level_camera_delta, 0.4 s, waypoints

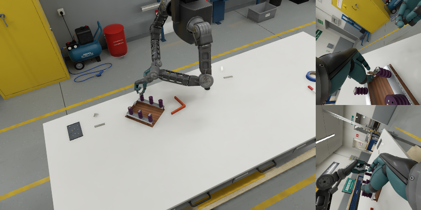R -155 1191 1480, 30 -23 -93, -93 16 -34, 32, tips 15 14 124, 15 79 125, 7 44 74, -10 41 66. L -234 1204 1314, -22 93 -29, 88 6 -46, 9, tips 15 -30 124, 15 -64 126, 6 -44 74, -10 -40 66. Base. Camera 1340, -6 71 70, 100 8 0

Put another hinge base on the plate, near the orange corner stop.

R500500500500500500501t500500500i500500500m500500500r500500500 L500462500500500500501t500499500i500501500m500500499r500500500
